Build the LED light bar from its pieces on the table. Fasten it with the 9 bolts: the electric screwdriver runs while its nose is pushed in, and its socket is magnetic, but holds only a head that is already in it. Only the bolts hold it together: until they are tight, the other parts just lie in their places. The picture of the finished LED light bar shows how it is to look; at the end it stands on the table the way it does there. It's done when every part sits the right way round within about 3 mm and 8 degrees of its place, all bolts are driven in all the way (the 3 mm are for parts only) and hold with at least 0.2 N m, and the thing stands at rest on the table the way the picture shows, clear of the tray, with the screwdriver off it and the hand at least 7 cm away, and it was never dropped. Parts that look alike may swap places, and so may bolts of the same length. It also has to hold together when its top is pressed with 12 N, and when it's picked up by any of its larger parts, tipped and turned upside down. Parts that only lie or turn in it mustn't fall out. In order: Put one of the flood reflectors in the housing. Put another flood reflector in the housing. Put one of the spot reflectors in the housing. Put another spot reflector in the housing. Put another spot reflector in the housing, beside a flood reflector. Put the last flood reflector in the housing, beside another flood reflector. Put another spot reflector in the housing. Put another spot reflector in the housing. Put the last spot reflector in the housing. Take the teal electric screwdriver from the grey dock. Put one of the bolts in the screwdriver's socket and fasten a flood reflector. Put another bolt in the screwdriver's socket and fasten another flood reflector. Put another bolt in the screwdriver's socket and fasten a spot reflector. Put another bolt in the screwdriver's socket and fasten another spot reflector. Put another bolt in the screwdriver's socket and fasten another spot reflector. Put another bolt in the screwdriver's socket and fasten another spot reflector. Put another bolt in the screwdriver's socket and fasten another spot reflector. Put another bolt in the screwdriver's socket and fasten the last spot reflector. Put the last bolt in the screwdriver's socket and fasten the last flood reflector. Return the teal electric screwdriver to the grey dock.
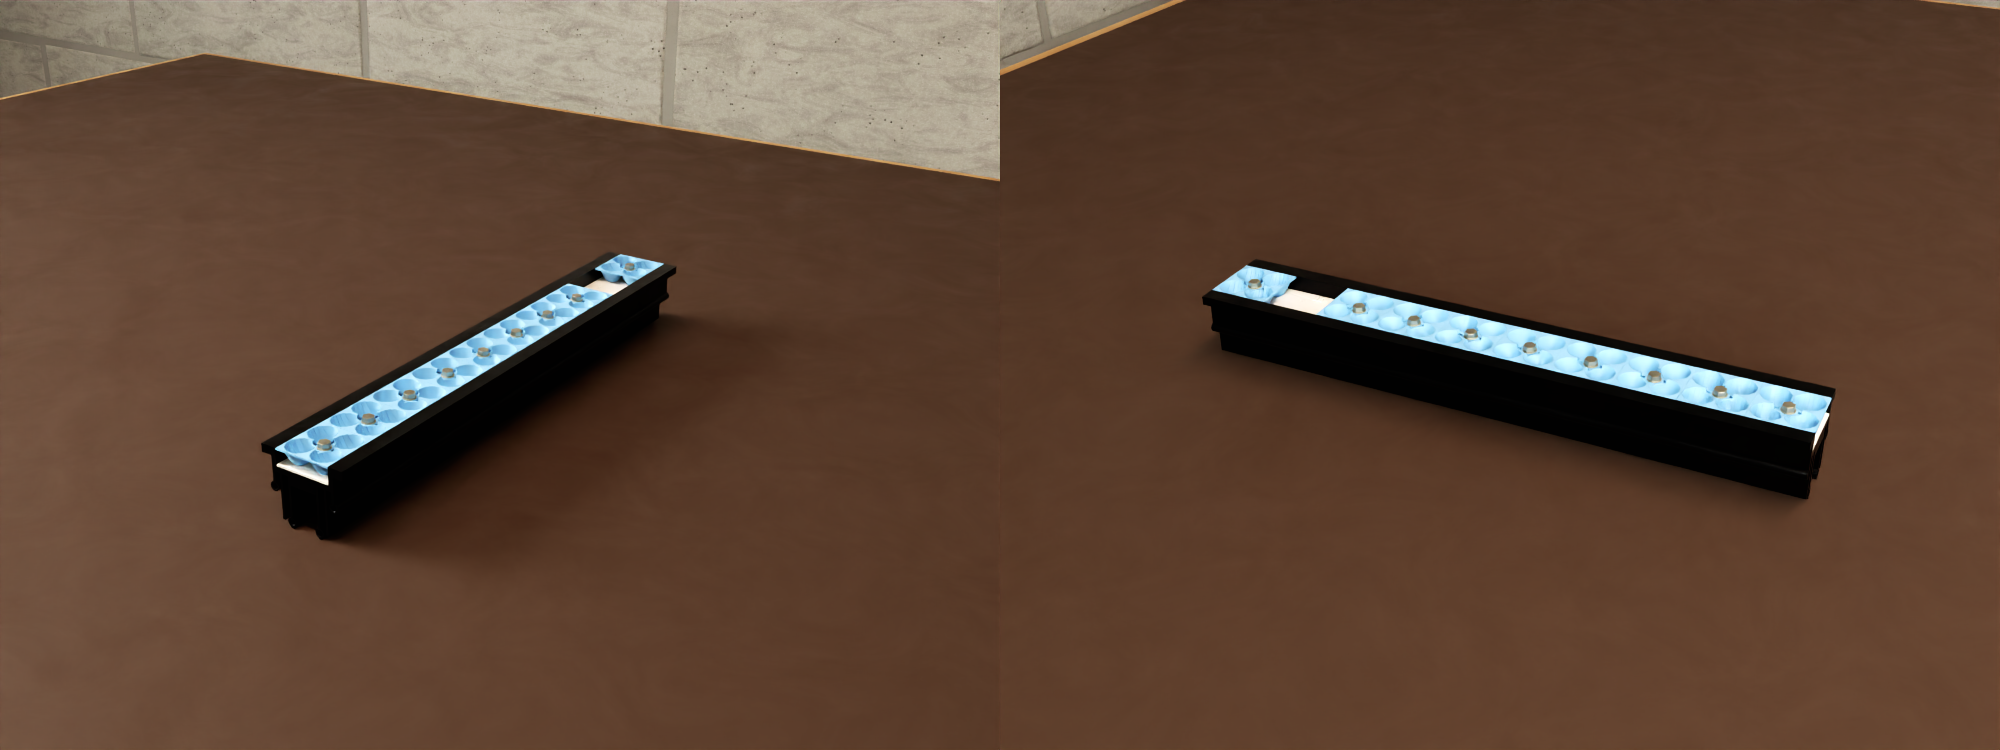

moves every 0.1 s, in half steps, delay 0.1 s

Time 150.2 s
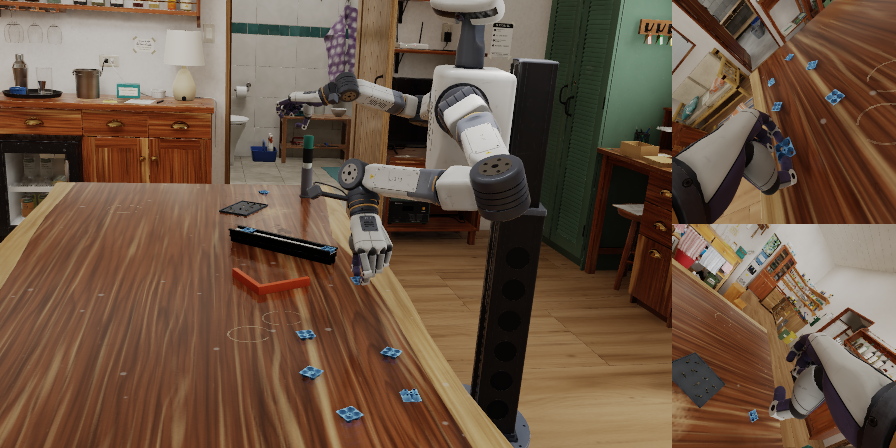C516 R467576798456588518411454505026t516519606i517576607m506544574r490540566l479539560e579564830 L518623580500600499478500598013t517473606i517434607m506455565r490457558l478459553e578566554

L465494523500506500500e444482501
L463494524500508500500e456508507
L462500529503508500500e457518509
L462502529503508500500e453508509
L462502529500508500500e450502509
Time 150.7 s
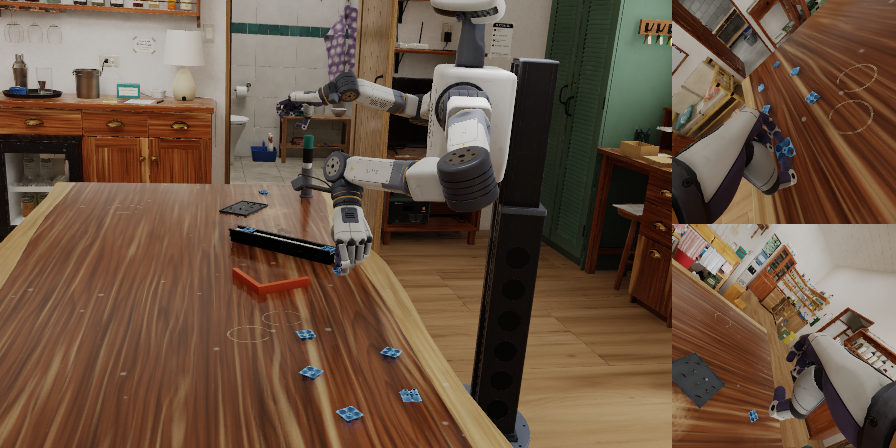C516 R467576798456588518411454505026t516519606i517576607m506544574r490540566l479539560e580564830 L509622587500600500484500599013t517473606i517434607m506455565r490457558l478459553e563562554

L461500528500510500500e448498513
L456502531500510500500e444498515
L452500536501510502500e440498519
L447498540501510502500e436498521
L441498545500512500500e431502527
